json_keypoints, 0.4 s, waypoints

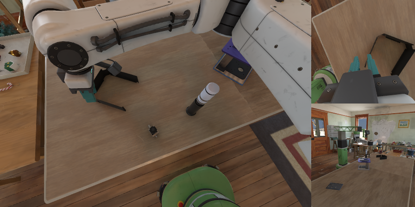R 725 322 162, -8 27 -96, 99 -13 -12, 26. Base. Head -20 68. Camera 495 176 501, 34 -13 -93, -34 -94 0
{"arm": {"points": [734.2, 289.8, 277.2, 702.1, 324.8, 164.6, 747.4, 319.0, 159.2]}, "base": [0.0, 0.0, 0.000], "head": [-0.350, 1.195]}

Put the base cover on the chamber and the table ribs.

{"arm": {"points": [754.1, 327.5, 228.3, 733.3, 346.1, 109.3, 771.7, 320.8, 107.5]}, "base": [0.0, 0.3, 0.000], "head": [-0.352, 1.194]}
